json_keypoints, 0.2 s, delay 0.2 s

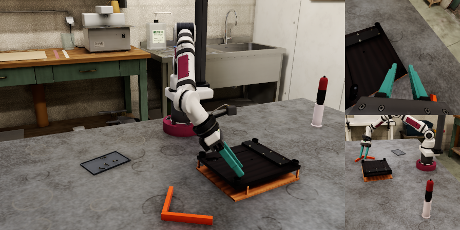R 532 -67 95, 30 53 -79, 88 -48 0, 32. Camera 1182 -538 537, -87 36 -34, 38 92 0
{"arm": {"points": [496.3, -131.4, 190.4, 509.0, -54.7, 95.3, 554.9, -79.8, 95.6]}}

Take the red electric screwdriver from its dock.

{"arm": {"points": [513.6, -60.8, 221.9, 502.5, 6.9, 120.1, 553.5, -4.6, 120.3]}}
